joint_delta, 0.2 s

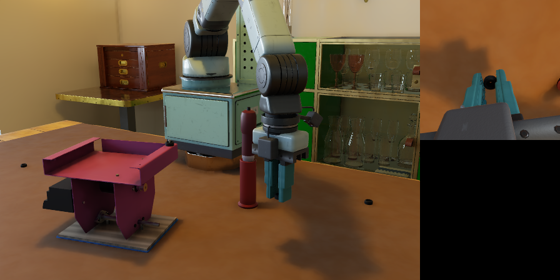R joints -49 57 1 82 -1 41 60, 372 403 108, 0 1 -100, -19 -98 -1, 18. Camera 1062 734 417, -79 -56 -26, -57 82 -2

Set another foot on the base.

R540473492519512513497495
